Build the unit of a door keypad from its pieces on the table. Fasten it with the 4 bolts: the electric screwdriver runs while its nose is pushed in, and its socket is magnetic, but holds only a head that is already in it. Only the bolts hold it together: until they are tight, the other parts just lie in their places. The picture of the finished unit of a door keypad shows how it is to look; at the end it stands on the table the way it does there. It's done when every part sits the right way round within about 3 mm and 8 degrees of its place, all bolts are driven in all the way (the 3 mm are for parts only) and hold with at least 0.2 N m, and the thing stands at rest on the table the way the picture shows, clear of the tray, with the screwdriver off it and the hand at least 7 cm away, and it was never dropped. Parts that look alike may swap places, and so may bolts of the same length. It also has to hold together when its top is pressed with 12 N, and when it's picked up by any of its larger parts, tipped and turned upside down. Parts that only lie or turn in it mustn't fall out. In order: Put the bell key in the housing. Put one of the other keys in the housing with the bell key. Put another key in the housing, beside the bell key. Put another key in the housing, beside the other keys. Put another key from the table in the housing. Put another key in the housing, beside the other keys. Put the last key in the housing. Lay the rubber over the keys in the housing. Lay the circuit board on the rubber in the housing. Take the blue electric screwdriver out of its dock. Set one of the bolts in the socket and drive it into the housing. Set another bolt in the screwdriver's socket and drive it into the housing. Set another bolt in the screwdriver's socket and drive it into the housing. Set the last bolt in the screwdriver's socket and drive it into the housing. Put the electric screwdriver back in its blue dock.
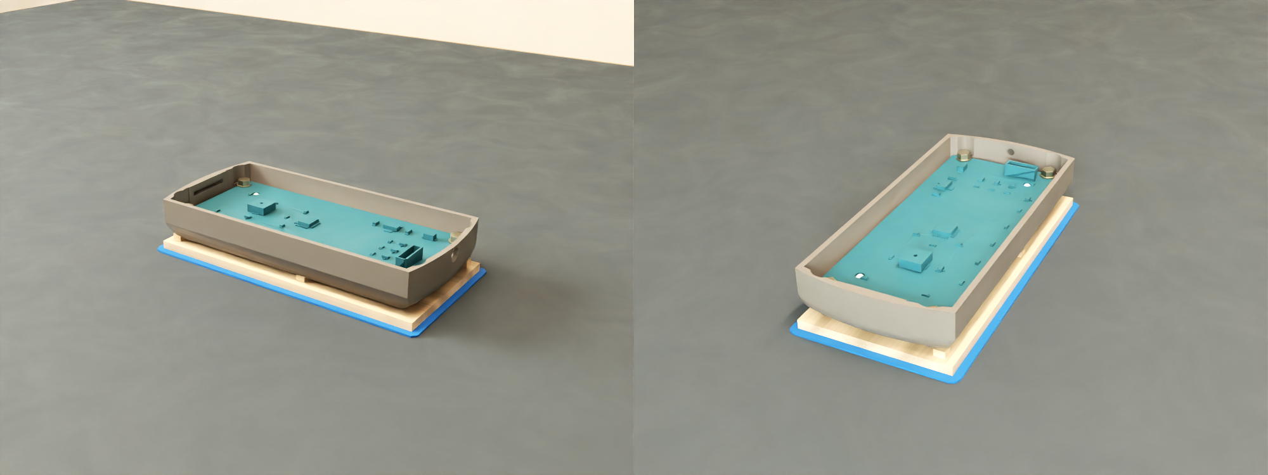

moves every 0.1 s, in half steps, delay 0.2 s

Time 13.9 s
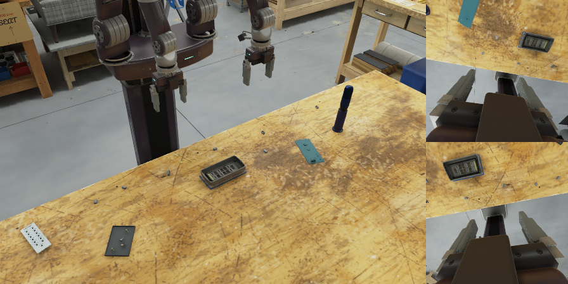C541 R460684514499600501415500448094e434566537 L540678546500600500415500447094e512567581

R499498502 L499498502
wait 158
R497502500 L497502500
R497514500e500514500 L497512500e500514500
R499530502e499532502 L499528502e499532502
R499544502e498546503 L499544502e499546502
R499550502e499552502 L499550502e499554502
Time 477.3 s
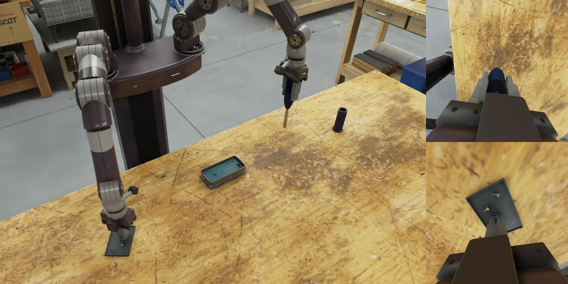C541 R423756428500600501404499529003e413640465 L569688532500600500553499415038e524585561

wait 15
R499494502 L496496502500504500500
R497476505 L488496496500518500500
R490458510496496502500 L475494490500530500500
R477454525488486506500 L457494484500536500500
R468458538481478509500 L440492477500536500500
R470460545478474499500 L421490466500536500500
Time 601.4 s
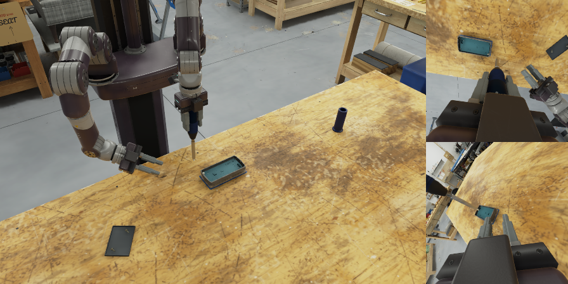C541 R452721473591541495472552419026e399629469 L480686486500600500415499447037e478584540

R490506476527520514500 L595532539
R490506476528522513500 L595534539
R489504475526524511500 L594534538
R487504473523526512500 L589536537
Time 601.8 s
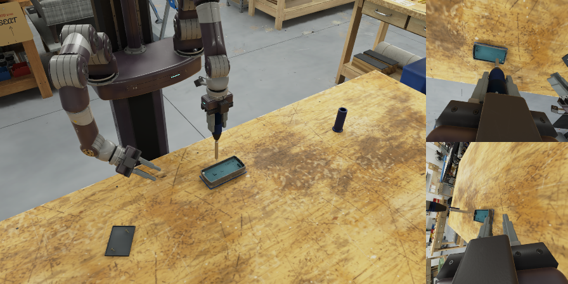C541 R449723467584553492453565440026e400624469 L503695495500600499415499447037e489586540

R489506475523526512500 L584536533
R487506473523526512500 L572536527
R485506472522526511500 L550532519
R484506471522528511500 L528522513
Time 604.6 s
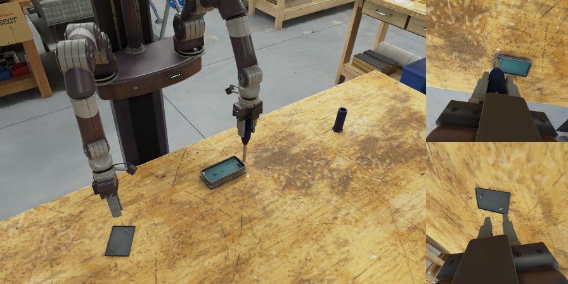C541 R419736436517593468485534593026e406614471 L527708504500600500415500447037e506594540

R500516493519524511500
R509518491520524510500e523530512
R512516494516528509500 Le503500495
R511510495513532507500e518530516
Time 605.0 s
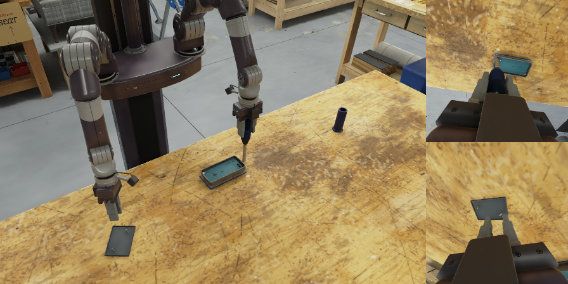C541 R418739435505597478504522598026e409616470 L527708504500600500415500447037e506594540

R510506493508536503500 Le505496493
R510512500506538499500
R509506494504538498500
R511514498507536497500
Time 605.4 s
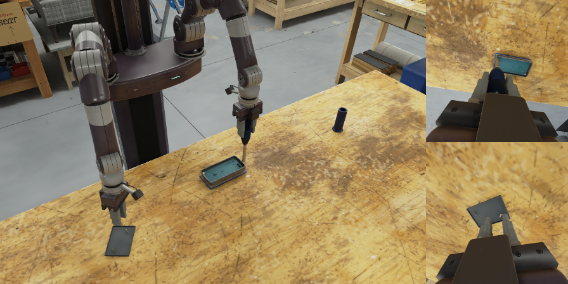C541 R421741433498599486528514595026e413622472 L527707504500600500415500447037e506595540

R516514494510534497500
R521520495513534495500
R521520495513534492500
R516522494510528493500
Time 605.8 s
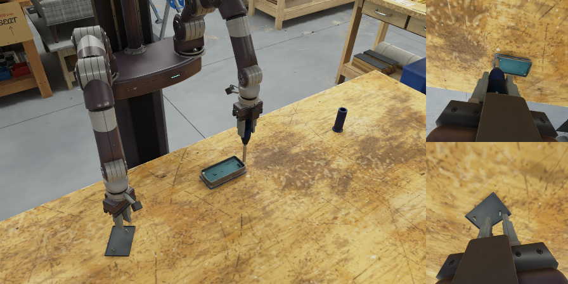C541 R424745432496600494553507584026e415627471 L527708504500600500415500447037e506594539

R511526495506516495500
R506524499
R503512500498502499500
hold
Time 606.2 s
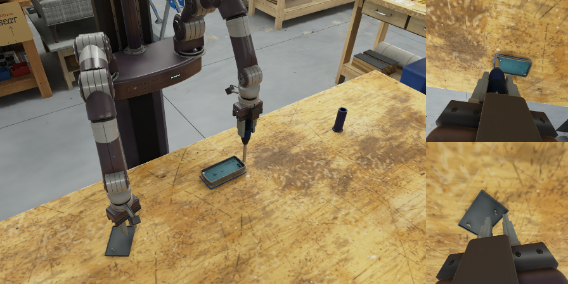C541 R427751431500600502567499574026e416635469 L527708504500600500415500447037e506594539

hold
hold
hold
hold
hold
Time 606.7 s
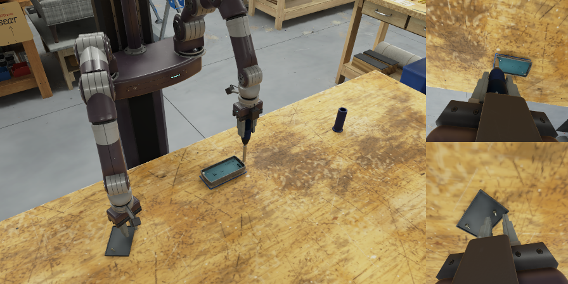C541 R428752431500600501567499574026e416637469 L527708504500600500415500447037e506594539

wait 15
L498500503
L494508505
L493514507
L495516507
L498512503
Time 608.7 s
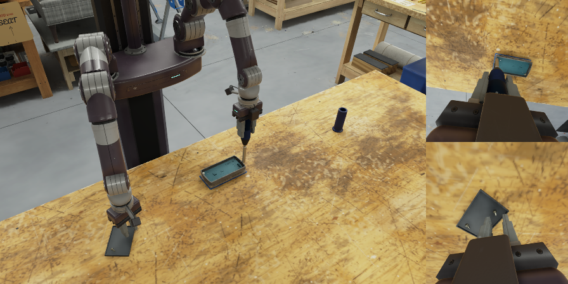C541 R428752431500600501567499574026e416637469 L527709504500600500415500447037e506594539

hold
hold
hold
hold
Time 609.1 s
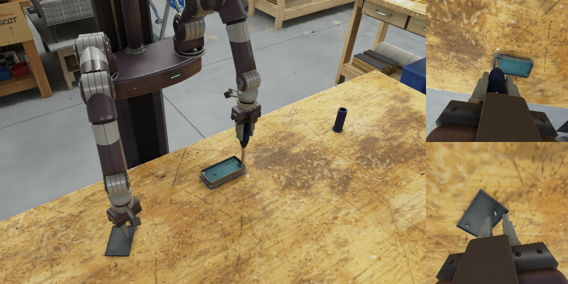C541 R428752431500600501567499574026e416637469 L526712504500600500415500447037e507596538

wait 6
L502498501
L502502501
L500504503
L499504502
L499496502
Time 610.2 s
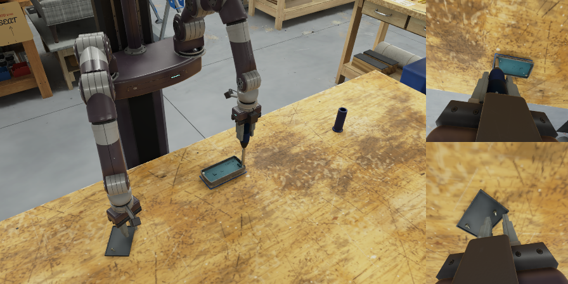C541 R428752431500600501567499574026e416637469 L527712504500600500415500447037e507597538

hold
L500496503
hold
hold
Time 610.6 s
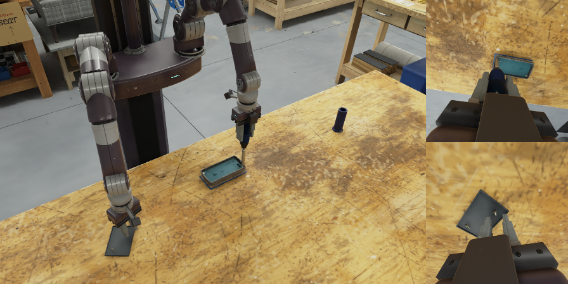C541 R428752431500600501567499574026e416637469 L527713504500600500415500447037e507597537

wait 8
L499498502
L499500502
L500500500
hold
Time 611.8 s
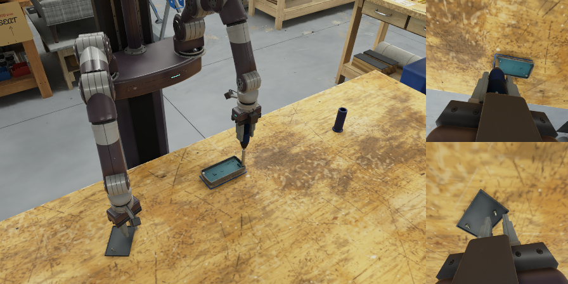C541 R428752431500600501567499574026e416637469 L527713504500600500415500447037e507597537

L502500501
hold
L501498506
L498498506
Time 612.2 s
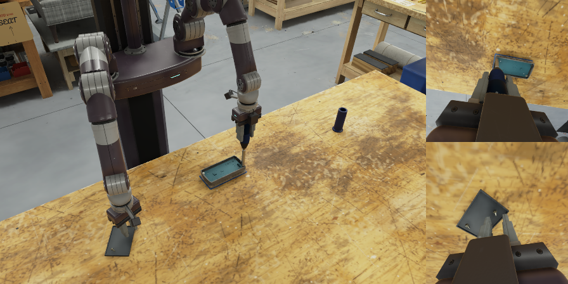C541 R428752431500600501567499574026e416637469 L527713504500600500415500447037e507597537

L497498505
L496498502
L497498500
L498498499
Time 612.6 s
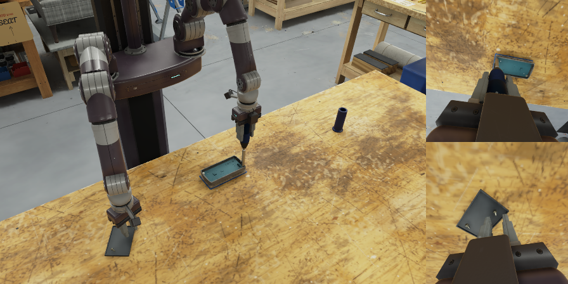C541 R428752431500600501567499574026e416637469 L527713504501600500415500447037e507597538

L501496498
L502496501
L500498503
hold
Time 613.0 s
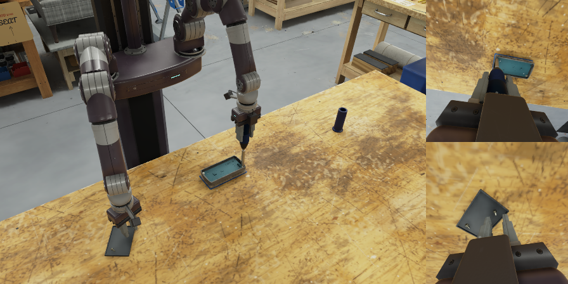C541 R428752431500600501567499574026e416637469 L526713504500600500415500447037e507597537

hold
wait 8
L500502503
L500510503
L500514503
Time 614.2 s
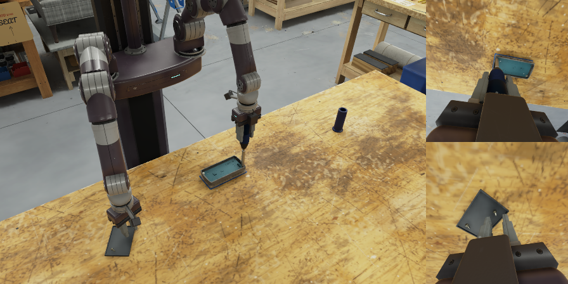C541 R428752431500600501567499574026e416637469 L527713504500600500415500447037e507598537

L499516502
L499516502
L500514503
L500514503
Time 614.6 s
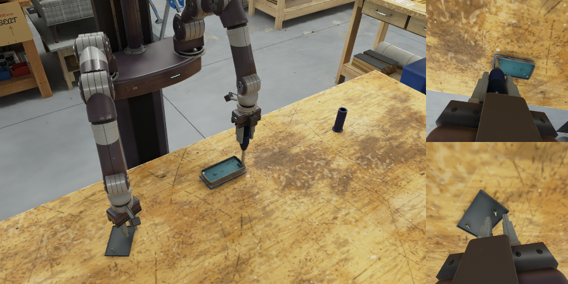C541 R427752431500600501567499574026e416637469 L527716504500600500415500447037e508599536

hold
L500512503
hold
hold
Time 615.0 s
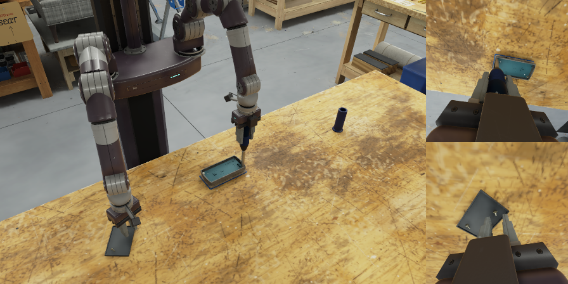C541 R427752431500600501567499574026e416637468 L527716504500600501415501447037e508600536

L500510503
hold
hold
L500510503
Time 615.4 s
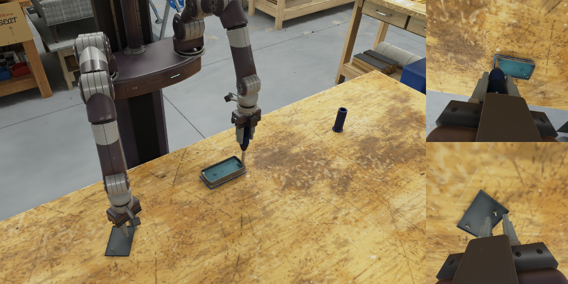C541 R427752431500600501567499574026e416637468 L527716504500600500415500447037e508600536

hold
L499510502
hold
L500512503
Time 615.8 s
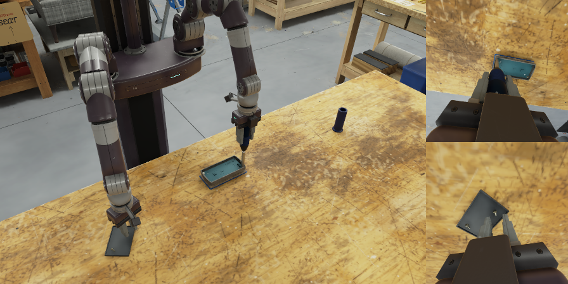C541 R427752431500600501567499574026e416637469 L527716504500600500415500447037e508600536

hold
hold
hold
hold
